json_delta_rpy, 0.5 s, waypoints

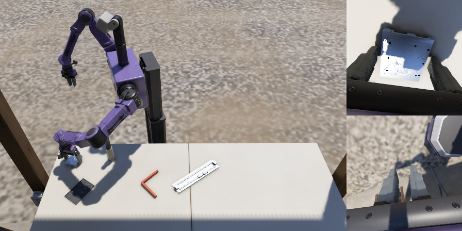R 399 -330 204, 0 0 -100, -86 50 0, 23. L 487 207 18, -7 5 -100, 80 -60 -8, 94. Base. Camera 224 1484 1486, -22 -68 -70, -95 32 -2

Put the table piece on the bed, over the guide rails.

{"right": {"position": {"x": -0.2, "y": 0.0, "z": 0.2}}, "left": {"position": {"x": -0.2, "y": 0.1, "z": -0.1}, "grip": 0.57}, "base": {"forward": 0.1, "left": 0.0, "turn_left": 0.0}}
